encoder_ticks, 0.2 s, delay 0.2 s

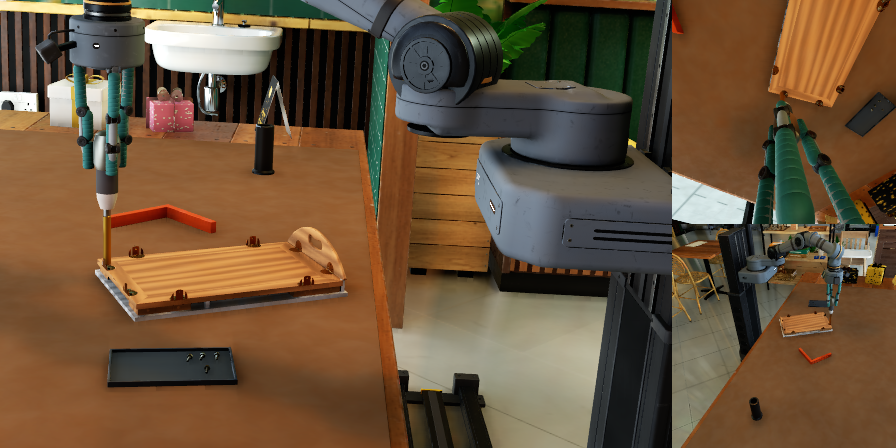R joints -9 38 58 46 -27 89 40, 653 -224 181, 1 -3 -100, -100 8 -1, 37. Torso joints 761. Base. Camera 337 1227 528, -1 -96 -28, -100 -1 6
1945,2480,2711,2572,1739,3055,2502,37,761,0,0,2048

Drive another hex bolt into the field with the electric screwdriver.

1945,2478,2720,2570,1741,3050,2506,20,760,0,0,2048
